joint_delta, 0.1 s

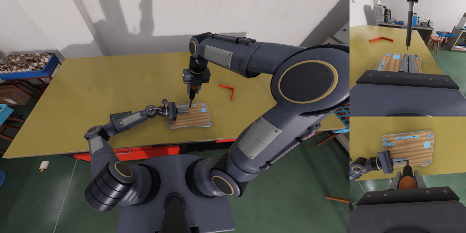R joints -36 21 -20 93 -13 73 21, 441 -135 275, 0 0 -100, 0 -100 0, 34. L joints 42 103 69 101 137 -25 -75, 438 -119 101, 1 -99 -11, -100 -1 0, 2. Torso joints 479. Base. Camera 40 -6 717, 51 -5 -86, -9 -100 0

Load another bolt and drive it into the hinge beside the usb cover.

R500539506467510497508490 L498403451536484550571498 B500500500
